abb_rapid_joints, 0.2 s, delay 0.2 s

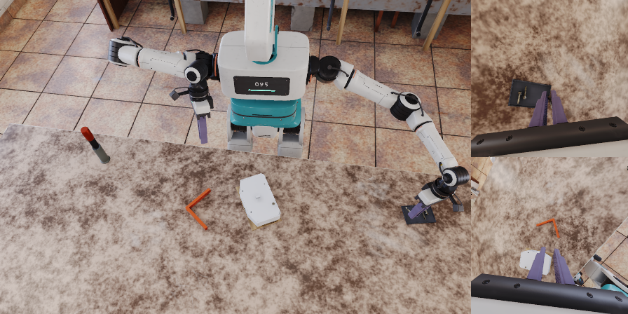R joints 149 56 -110 137 -66 84 143, 337 -200 1089, 34 0 -94, -86 -39 -32, 21. L joints 54 69 -52 50 -88 84 6, 454 605 818, 11 -21 -97, 48 -84 23, 11. Torso joints 340. Base. Camera 1091 85 2176, -53 -12 -84, -11 99 -7
T_ROB_R: MoveAbsJ [148.7,55.8,-109.8,136.6,-66.1,83.8,142.7], vmax, fine, tool0;
T_ROB_R: g_MoveTo 21.4;
T_ROB_L: MoveAbsJ [53.7,69.1,-51.8,50.0,-88.2,84.0,5.8], vmax, fine, tool0;
T_ROB_L: g_MoveTo 10.6;
Set_torso [339.7];
Set_base [0.0,0.0,0.0];

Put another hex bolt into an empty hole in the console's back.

T_ROB_L: MoveAbsJ [51.7,73.1,-48.9,60.5,-79.1,89.6,-2.2], vmax, fine, tool0;
T_ROB_L: g_MoveTo 0.0;
